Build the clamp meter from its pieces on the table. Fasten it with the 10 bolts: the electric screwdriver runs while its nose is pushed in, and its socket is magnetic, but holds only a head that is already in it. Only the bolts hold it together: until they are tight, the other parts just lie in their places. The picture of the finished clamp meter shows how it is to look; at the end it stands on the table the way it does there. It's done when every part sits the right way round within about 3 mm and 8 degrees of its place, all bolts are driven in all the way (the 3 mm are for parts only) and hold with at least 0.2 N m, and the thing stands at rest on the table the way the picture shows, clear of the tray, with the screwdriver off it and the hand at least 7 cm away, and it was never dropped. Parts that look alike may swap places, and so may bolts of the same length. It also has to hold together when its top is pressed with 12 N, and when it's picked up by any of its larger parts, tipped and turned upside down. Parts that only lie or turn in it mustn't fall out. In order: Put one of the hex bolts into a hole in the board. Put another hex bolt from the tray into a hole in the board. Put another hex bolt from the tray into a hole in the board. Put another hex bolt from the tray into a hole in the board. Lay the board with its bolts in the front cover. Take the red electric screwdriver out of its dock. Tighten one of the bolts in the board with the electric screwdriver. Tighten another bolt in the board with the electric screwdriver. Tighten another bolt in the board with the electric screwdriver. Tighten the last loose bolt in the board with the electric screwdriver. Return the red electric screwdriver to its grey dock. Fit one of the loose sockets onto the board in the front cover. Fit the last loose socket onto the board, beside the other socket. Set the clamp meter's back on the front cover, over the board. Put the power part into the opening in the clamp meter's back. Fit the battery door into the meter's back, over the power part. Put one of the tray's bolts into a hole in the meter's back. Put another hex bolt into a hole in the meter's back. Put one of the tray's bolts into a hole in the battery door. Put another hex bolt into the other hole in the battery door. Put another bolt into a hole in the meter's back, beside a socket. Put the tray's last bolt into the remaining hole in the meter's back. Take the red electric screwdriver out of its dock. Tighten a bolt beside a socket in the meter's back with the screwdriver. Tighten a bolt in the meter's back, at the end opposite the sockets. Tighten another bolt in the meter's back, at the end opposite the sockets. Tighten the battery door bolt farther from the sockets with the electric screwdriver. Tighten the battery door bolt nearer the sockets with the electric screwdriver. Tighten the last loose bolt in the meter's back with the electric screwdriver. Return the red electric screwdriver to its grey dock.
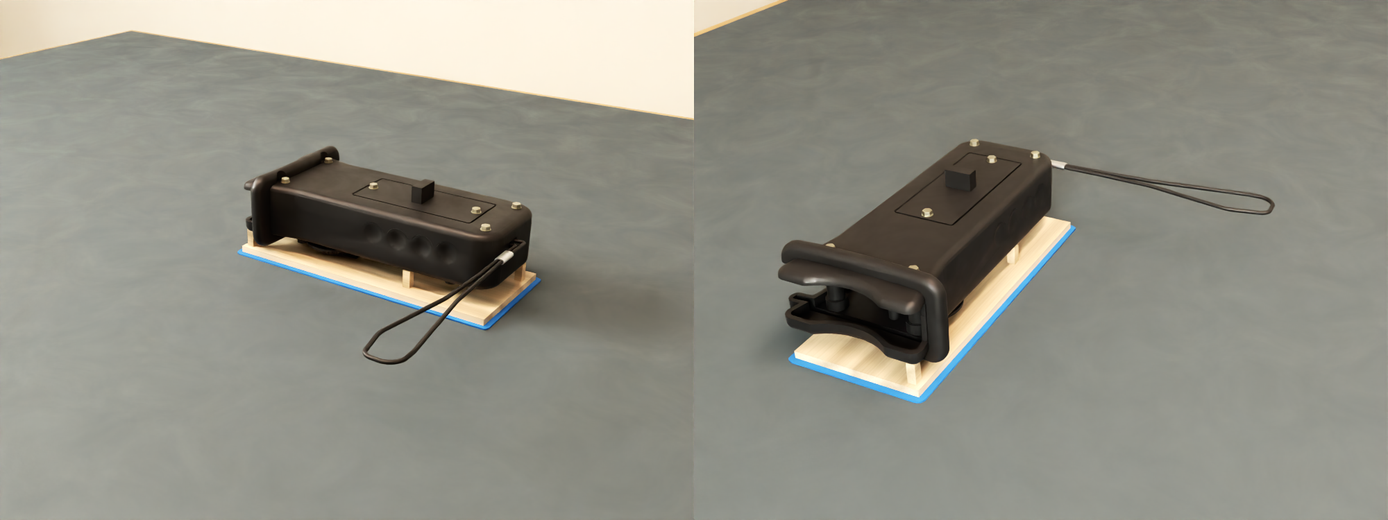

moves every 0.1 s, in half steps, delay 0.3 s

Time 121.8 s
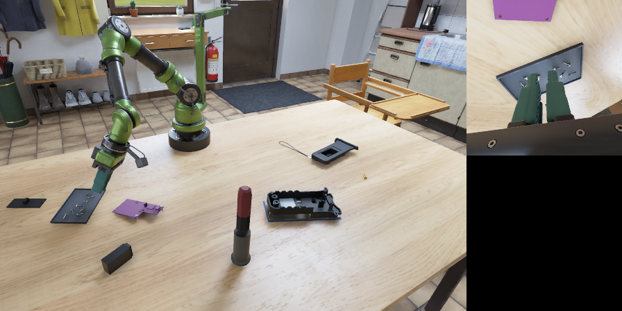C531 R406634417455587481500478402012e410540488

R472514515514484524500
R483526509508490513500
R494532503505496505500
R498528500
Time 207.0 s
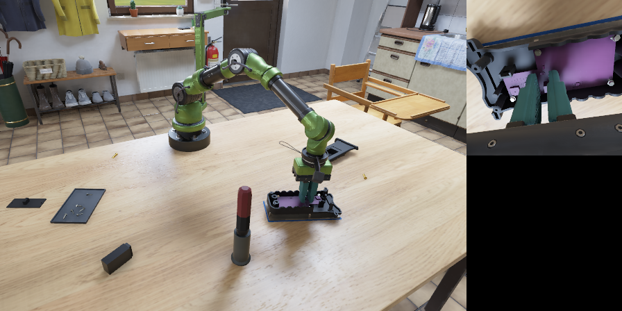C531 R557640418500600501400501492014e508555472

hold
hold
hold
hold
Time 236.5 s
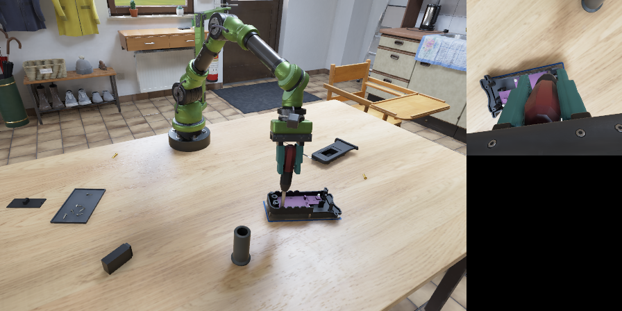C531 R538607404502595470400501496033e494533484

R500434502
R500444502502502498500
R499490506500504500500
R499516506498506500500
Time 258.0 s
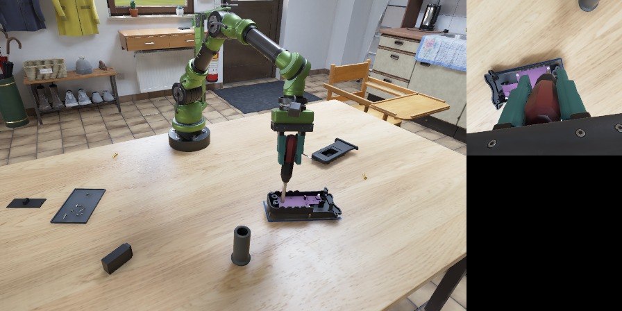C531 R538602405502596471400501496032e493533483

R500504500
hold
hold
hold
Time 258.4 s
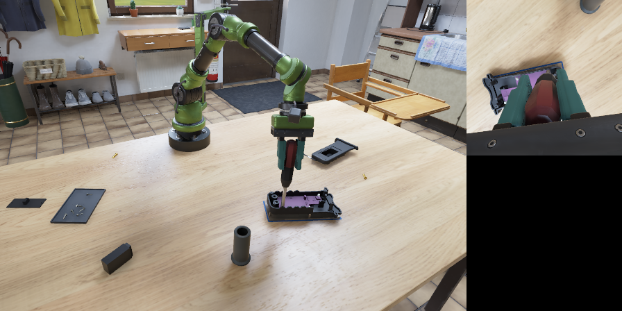C531 R538604404501596471400500496032e493533483

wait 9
R498498502
R498500502
hold
R500500500
hold
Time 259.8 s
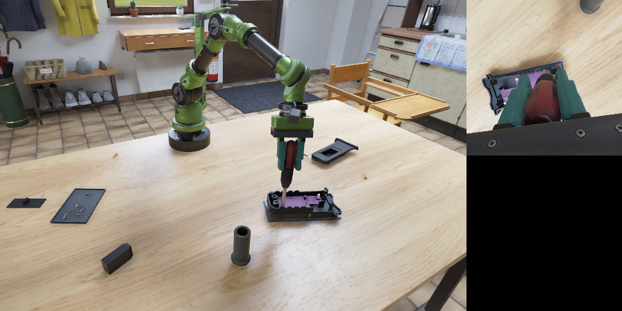C531 R538604404501596471400500496032e493533483

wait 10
R500500502
R500502502
R500504502
R500504502
R500502502
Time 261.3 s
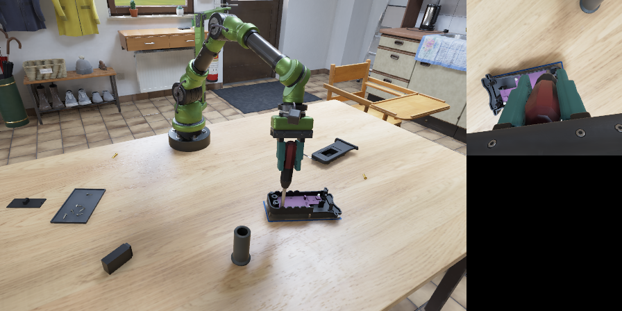C531 R538605404501596471400500496032e493533483

R500502502
R500502500
R500504500
R500506500
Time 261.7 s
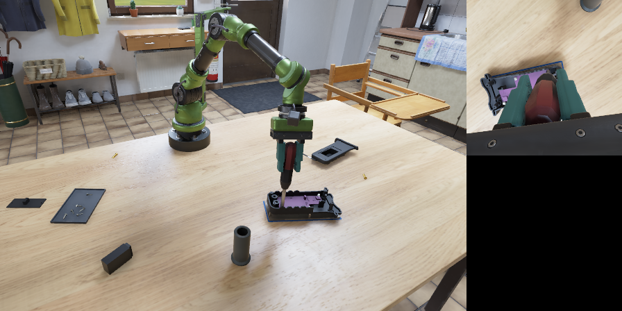C531 R538606405501596471400500496032e493533483

R500508500
R500508500
R498508500
R498510500
R500512500
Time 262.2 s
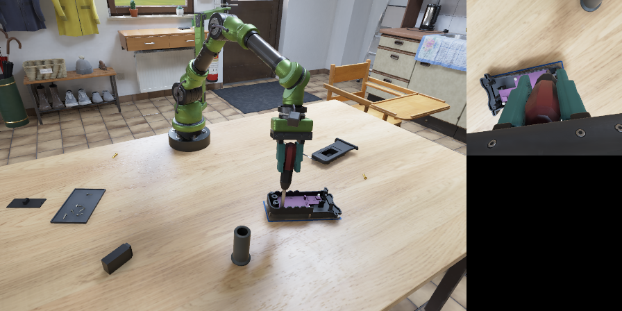C531 R538606405501596471400500496032e493533483

hold
R498510500
hold
R498508500
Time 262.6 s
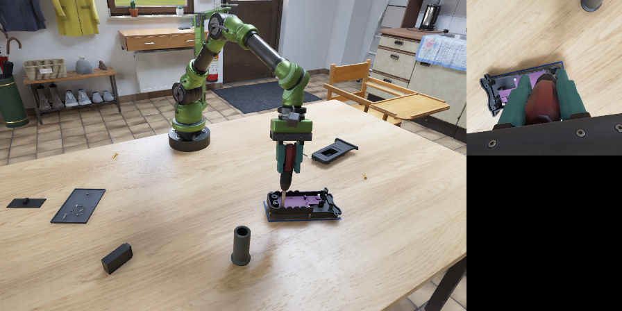C531 R538607405502596470400500496032e493533483

hold
hold
hold
R500510498
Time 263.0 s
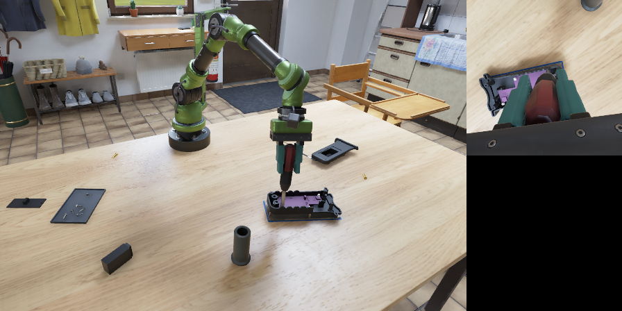C531 R538607405502596471400501496032e493533483

hold
R498510500
hold
hold
R500510500
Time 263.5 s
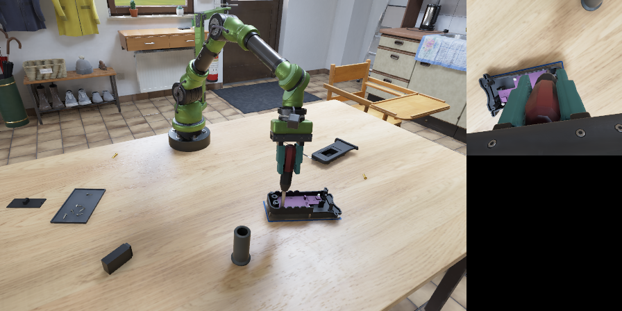C531 R538607405501596471400500496032e494533483

hold
hold
hold
R498512500
hold
R498514500
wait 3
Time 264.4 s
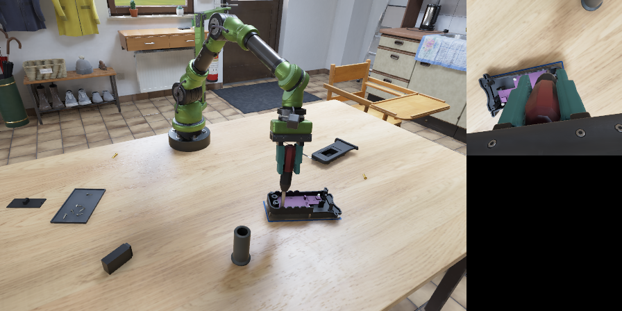C531 R538608405502596471400500496032e493533483

hold
hold
hold
hold
R500516500
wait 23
R498510502
R498502502
R500496502
R500496500
R500496500
R500494502
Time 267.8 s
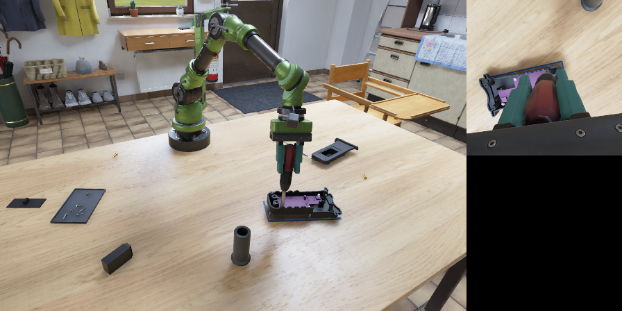C531 R538607405502595470400501496032e493533483

hold
R500492500
hold
R500494500
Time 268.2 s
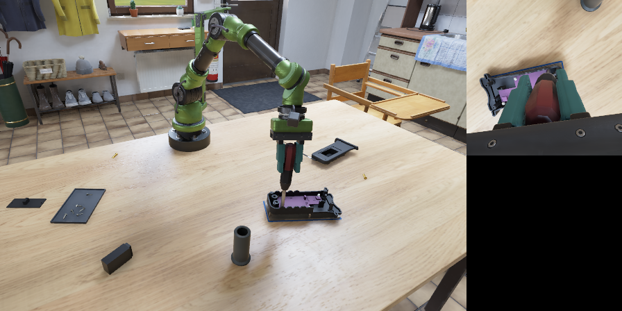C531 R538607405501595470400500496032e493533484

R502498500
hold
R500498498
R500498498
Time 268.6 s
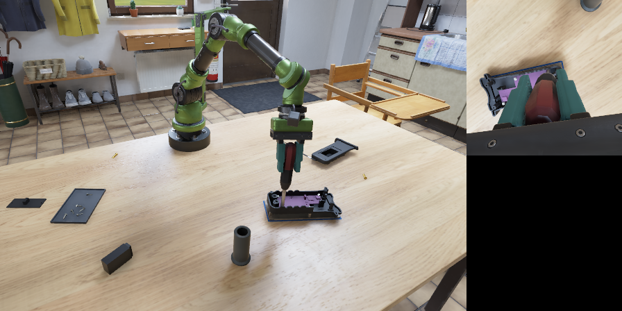C531 R538606405501596470400500496032e493533483

R500500498
hold
R500500500
R500500500
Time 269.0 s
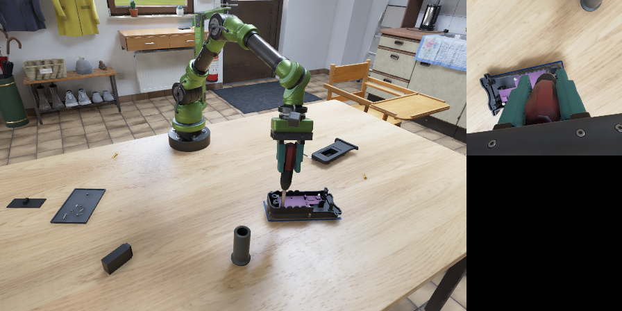C531 R538606405501596471400500496032e494533483

R500502500
R500504500
R500506500
R500508500
